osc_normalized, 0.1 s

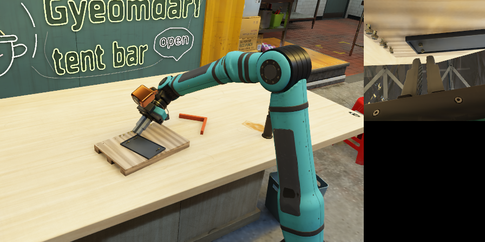R 721 208 67, -19 80 -57, -94 -31 -13, 9. Base. Camera -257 784 725, 68 -56 -47, -60 -80 7

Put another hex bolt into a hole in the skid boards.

[0.003, 0.001, -0.019, 0.000, 0.000, 0.000, 0.83, 0.000, 0.000, 0.000]
